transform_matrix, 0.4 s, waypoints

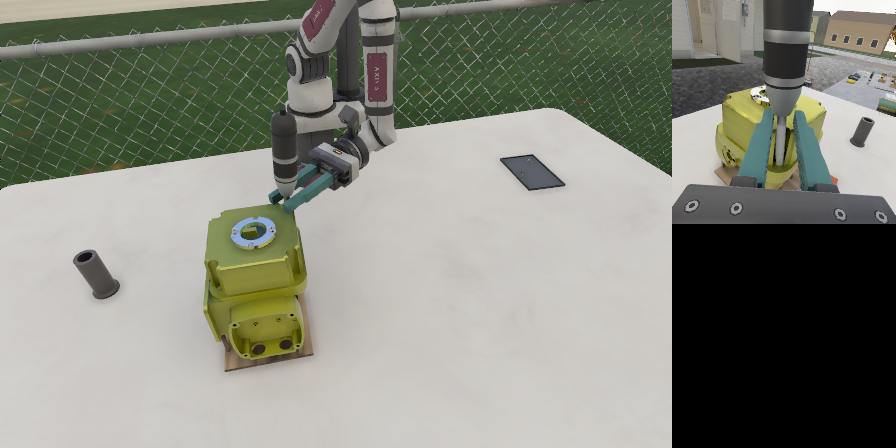R 387 -113 206, 56 -82 -8, -82 -57 5, 22. Camera 866 -125 561, -74 15 -65, 22 97 -4
matrix: 0.087 -0.822 0.563 0.387 -0.039 -0.568 -0.822 -0.113 0.995 0.050 -0.081 0.206; gripper: 0.022

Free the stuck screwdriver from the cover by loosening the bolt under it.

matrix: 0.060 -0.936 0.348 0.385 -0.067 -0.351 -0.934 -0.112 0.996 0.033 -0.084 0.206
